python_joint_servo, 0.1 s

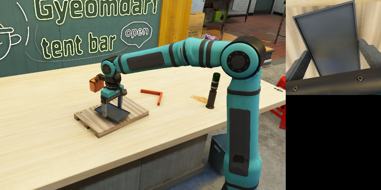R joints -20 7 107 0 66 4, 661 219 61, 0 0 -100, -28 96 0, 96. Base. Camera -257 784 725, 68 -56 -47, -60 -80 7
arm.servo_j([-0.350, 0.117, 1.864, -0.003, 1.157, 0.072])
arm.gripper.move(0.096)
base.move(0.000, 0.000, 0.000)

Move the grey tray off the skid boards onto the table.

arm.servo_j([-0.350, 0.114, 1.854, -0.003, 1.171, 0.072])
arm.gripper.move(0.080)
